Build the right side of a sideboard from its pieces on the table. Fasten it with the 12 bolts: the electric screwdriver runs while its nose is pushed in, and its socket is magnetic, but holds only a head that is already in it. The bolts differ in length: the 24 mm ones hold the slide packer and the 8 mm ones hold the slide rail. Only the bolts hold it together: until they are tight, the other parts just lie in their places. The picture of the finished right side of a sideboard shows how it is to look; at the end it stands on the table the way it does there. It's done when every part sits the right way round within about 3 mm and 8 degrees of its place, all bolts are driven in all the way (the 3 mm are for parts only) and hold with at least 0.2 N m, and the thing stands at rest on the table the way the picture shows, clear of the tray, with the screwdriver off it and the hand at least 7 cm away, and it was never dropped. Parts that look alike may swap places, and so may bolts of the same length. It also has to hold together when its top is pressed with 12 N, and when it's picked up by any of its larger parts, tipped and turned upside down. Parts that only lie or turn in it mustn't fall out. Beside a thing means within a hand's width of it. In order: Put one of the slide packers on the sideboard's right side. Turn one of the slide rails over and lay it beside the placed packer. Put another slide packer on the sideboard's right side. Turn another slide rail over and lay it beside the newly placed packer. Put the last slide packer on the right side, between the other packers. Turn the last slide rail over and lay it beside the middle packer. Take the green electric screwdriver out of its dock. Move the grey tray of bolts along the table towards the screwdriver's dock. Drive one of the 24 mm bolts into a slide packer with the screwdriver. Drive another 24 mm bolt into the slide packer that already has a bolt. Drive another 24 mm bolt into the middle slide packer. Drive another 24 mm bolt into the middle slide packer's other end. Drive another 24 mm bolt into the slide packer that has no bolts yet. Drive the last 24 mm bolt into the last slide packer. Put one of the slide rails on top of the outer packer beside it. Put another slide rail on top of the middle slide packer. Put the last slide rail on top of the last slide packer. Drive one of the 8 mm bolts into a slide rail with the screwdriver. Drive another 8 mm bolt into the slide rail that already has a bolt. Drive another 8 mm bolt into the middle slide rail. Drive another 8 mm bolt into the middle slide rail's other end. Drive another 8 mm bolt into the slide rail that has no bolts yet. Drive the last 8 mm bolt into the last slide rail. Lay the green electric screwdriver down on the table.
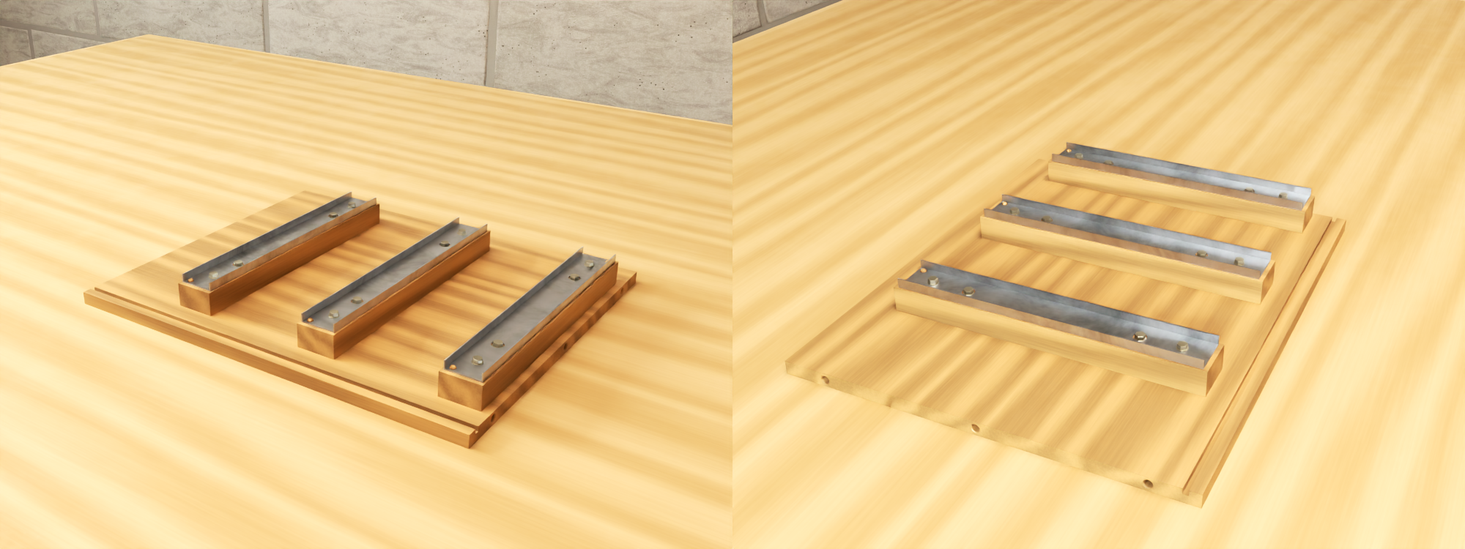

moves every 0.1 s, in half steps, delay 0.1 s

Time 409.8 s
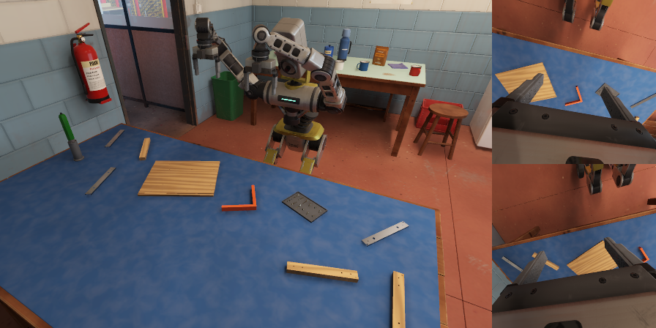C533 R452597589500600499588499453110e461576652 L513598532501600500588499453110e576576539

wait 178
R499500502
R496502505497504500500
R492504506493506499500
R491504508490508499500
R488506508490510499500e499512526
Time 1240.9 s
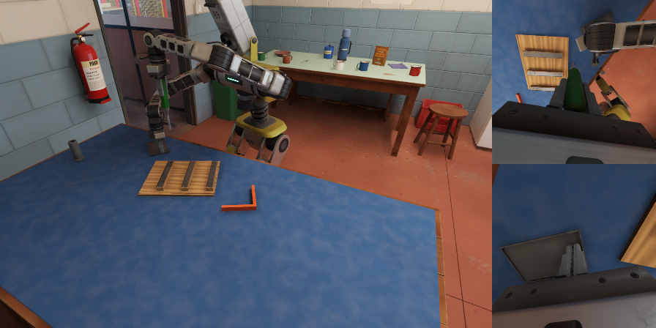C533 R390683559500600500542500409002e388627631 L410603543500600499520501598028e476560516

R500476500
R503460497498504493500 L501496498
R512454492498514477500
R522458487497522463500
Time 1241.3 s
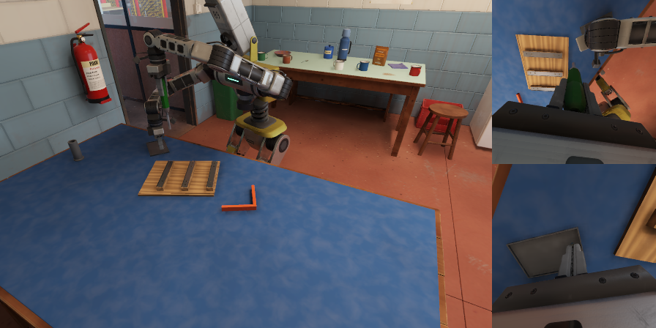C533 R391677558505600499539497408002e388625631 L410602543500600499520501598028e476560516

R529472485496528455500
R533484483496530449500
R532488480494532448500
R530486481494532448500
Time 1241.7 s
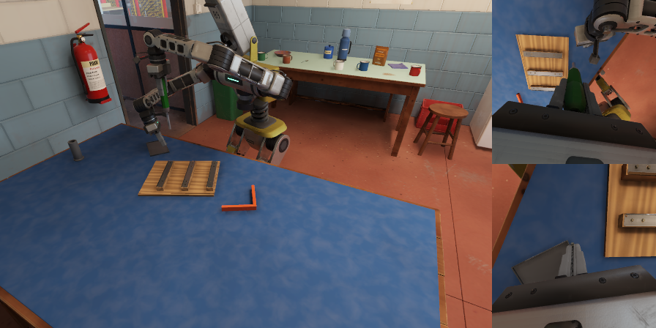C533 R397672555538592492516485402002e388626630 L410602543500600499520501598028e476560516

R530484481494532448500
R528484479494532448500
R527482481494532448500
R525480480494532448500
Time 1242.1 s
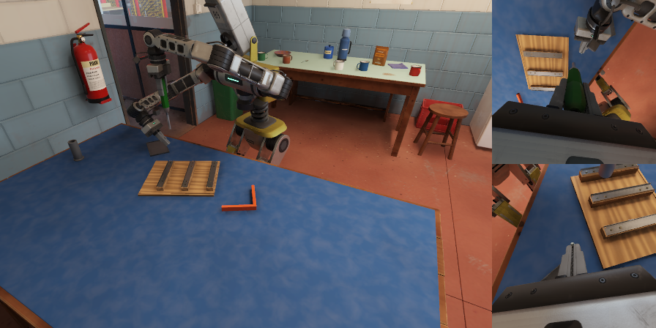C533 R403668550567570475484481403002e390631632 L410602543500600499520501598028e476560516

R524480478494532448500
R522480477494530448500
R521480478494530448500
R518482482495528454500
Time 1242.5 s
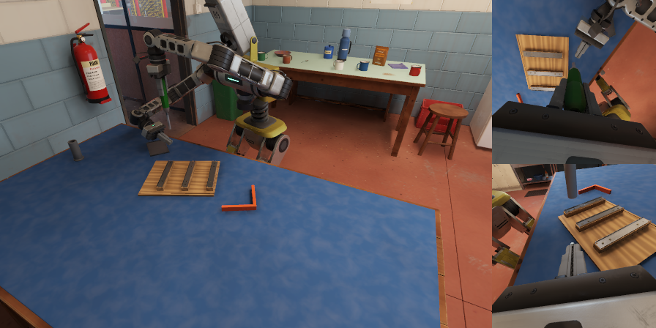C533 R408663545581538455456490411002e394637635 L410602543500600499520501598028e476560516

R512486486497522466500
R508490491498514477500
hold
hold
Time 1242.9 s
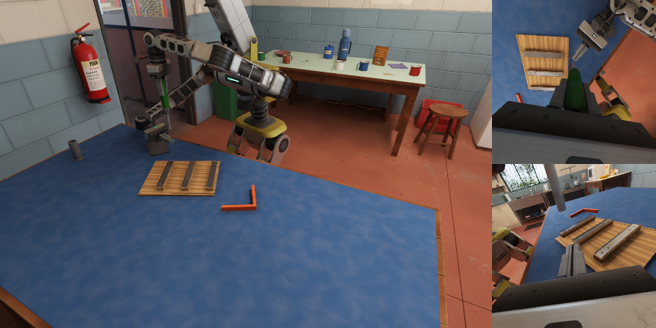C533 R411661543580518443442501419002e399642638 L410602543500600499520501598028e476560516

hold
hold
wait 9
L500508500
L500528500e502504491
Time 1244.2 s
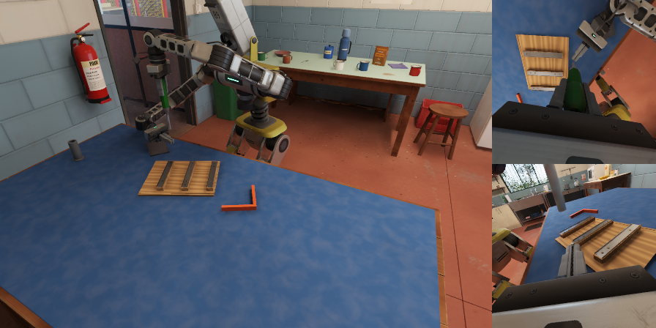C533 R411661543580519443442500419002e399642638 L410603543500600499520501598028e476560516

L500544500
L500550500
L500542500
L500522500
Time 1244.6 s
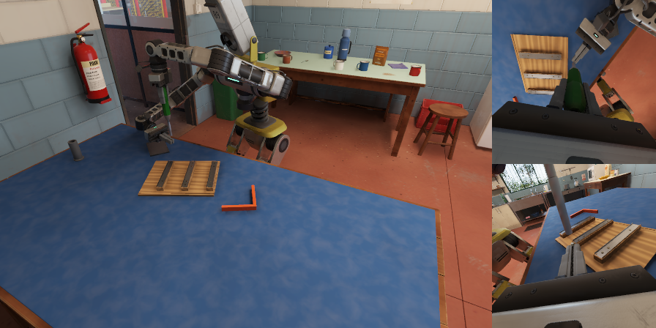C533 R411661543580519443442500419002e399642638 L410613543500600499520501598028e475563514

L502504501
hold
hold
hold
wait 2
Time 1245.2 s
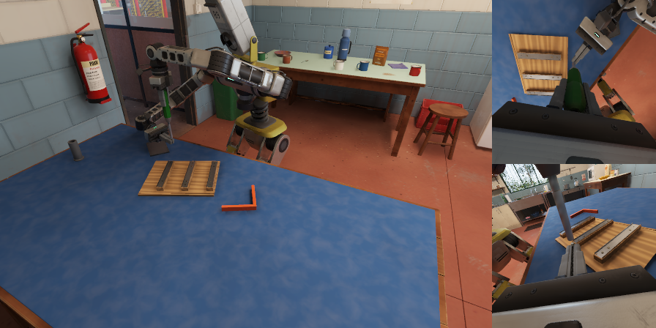C533 R411661543580519443442500419002e399642638 L410614543500600499520501598028e475564513

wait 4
L500502500
L500508500500498500500
L500510500
L498508499
L498504499
